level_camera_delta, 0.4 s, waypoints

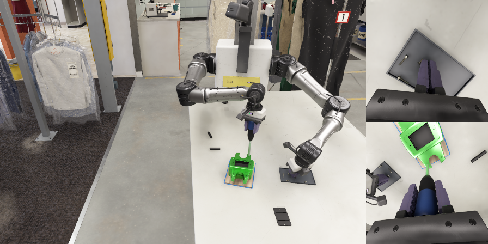R 293 669 1071, -3 100 -5, -81 0 58, 31. L 484 857 980, -9 93 36, 96 -1 27, 2. Base. Camera 878, -1 50 86, 100 3 0

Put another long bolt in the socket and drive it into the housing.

R500503501501500500469 L500480501500500500501 B500500500
